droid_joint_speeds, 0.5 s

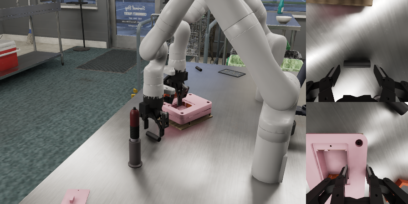R joints 43 42 1 90 3 50 15, 446 3 79, 2 -5 -100, 86 -52 4, 39. L joints 10 38 -5 110 6 32 100, 472 233 41, 0 0 -100, -88 48 0, 79. Camera 152 1186 579, 29 -87 -39, -95 -32 0

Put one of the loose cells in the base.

[-0.04, 0.01, -0.03, 0.01, -0.03, -0.04, 0.04, 0.64, 0.00, 0.03, 0.00, 0.00, 0.01, -0.03, -0.01, 0.26]
